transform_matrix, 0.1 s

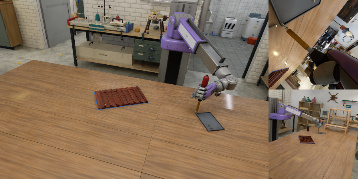R 696 135 138, -11 -99 -10, 98 -9 -19, 0, tips 36 64 103, 19 31 74, 5 29 74, -9 26 68, -20 28 66. Base. Camera 1623 39 663, -83 -20 -52, -27 96 5
matrix: -0.182 0.977 -0.110 0.696 0.120 -0.089 -0.989 0.135 -0.976 -0.193 -0.101 0.138; gripper: 0.000; thumb: 0.036 0.064 0.103; index: 0.019 0.031 0.074; middle: 0.005 0.029 0.074; ring: -0.009 0.026 0.068; little: -0.020 0.028 0.066
base: 0.000 0.000 0.000

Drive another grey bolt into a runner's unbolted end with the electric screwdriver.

matrix: -0.182 0.977 -0.109 0.697 0.125 -0.087 -0.988 0.134 -0.975 -0.193 -0.106 0.139; thumb: 0.034 0.066 0.102; index: 0.020 0.031 0.071; ring: -0.008 0.026 0.066; little: -0.018 0.029 0.051
